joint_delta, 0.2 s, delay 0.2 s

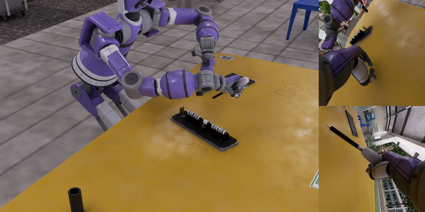R joints 98 29 -55 67 -75 43 88, 720 -48 102, 65 29 -70, -9 95 31, 0, tips 35 65 102, 20 40 65, 5 40 64, -10 38 58. L joints 109 63 -91 124 70 -38 -15, 471 112 15, 27 -1 -96, -25 97 -8, 1, tips 18 -35 106, 18 -59 108, 6 -44 72, -10 -41 64. Torso joints 292. Base. Camera 1275 -1522 905, -49 73 -48, 84 54 -3

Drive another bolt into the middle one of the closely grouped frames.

R488566566531512489319500t500501500i501507494m501508495r500505496 L412557581561223405952499t500500500i500500500m500500502r500500502 B500500500
